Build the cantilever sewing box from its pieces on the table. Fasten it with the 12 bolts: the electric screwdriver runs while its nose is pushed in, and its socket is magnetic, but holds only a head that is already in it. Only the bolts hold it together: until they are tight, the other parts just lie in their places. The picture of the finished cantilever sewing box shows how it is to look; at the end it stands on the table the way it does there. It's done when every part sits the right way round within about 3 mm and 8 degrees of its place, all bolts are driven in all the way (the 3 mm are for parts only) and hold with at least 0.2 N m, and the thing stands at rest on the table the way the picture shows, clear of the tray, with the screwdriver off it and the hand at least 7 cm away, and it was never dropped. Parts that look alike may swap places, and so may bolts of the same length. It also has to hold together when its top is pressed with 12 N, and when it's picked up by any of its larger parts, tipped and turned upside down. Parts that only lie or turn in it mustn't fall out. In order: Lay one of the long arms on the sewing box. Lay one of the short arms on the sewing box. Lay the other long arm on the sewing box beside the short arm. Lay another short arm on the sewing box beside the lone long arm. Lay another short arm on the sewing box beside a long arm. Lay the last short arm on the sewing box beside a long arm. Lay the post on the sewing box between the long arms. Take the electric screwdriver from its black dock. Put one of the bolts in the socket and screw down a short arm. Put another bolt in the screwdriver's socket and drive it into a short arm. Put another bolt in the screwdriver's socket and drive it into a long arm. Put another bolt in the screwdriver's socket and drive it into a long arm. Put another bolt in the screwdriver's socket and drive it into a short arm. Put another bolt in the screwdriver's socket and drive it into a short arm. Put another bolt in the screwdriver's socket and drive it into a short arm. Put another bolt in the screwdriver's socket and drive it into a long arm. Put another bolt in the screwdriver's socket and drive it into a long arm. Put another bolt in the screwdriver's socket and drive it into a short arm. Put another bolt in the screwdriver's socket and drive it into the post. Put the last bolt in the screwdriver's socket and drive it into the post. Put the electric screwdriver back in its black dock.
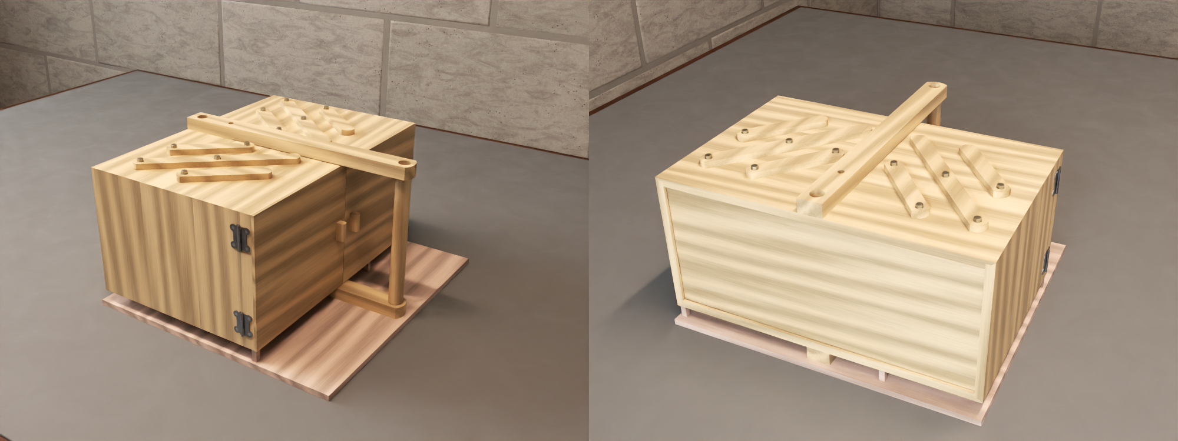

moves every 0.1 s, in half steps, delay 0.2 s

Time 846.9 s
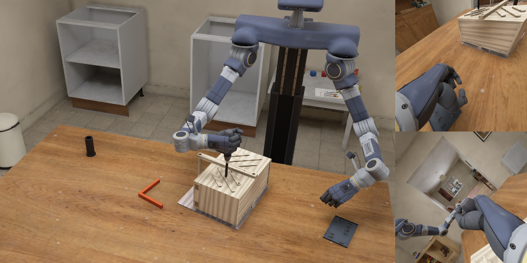C532 R548718591587494549548488413000t535564603i520538568m505536568r491533563l478531561e514732662 L638787576479591536587500549004t517467606i518439608m506457574r490460566l479461559e689743643

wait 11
Rl499510486
hold
hold
hold
hold
hold
hold
hold
hold
Rr499510489
hold
hold
hold
hold
hold
hold
hold
Ri501507491
Rr499511490
hold
hold
hold
R501500502
R502502503l500511486
R502502503
R502502503
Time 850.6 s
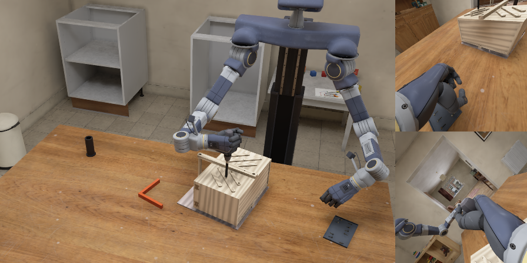C532 R548718591587494549548488413000t535564603i520538568m505536568r491533563l478531561e514732662 L638787576479591536587500549004t517467606i518439608m506457574r490460566l479461559e689743643

Ri501507492
R502500503
hold
hold
